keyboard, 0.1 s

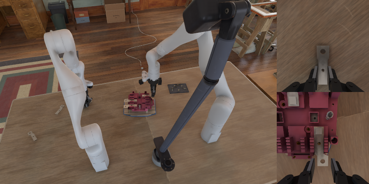R 90 896 884, 1 100 1, -1 -1 100, 35. L -382 955 835, -1 100 -3, 90 0 -43, 19. Camera 989, -1 71 70, 100 1 0

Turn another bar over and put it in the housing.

R> r13 j2 z3 L> d6 r18 s1 q2 l1 x5
